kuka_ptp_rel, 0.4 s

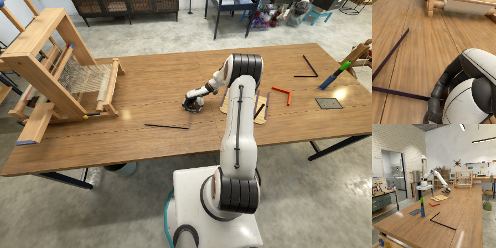R joints 13 55 83 -110 -82 103, 593 46 -4, -39 20 -90, 37 93 4, 0, tips 26 57 152, 27 76 155, 9 63 90, -14 59 81, -30 59 73. Torso joints 497. Base. Camera 11 148 789, 53 -6 -85, -12 -99 0

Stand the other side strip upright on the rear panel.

PTP_REL {A1 0.05, A2 -0.49, A3 0.22, A4 0.00, A5 -0.26, A6 0.28}
GRIP(0.4)
SET_thumb({thumb_x 0.3, thumb_y -0.3, thumb_z 0.8})
SET_middle({middle_x 0.0, middle_y 1.2, middle_z -0.6})
SET_ring({ring_x 0.4, ring_y 1.4, ring_z -0.5})
SET_little({little_x -1.3, little_y 0.5, little_z -0.7})
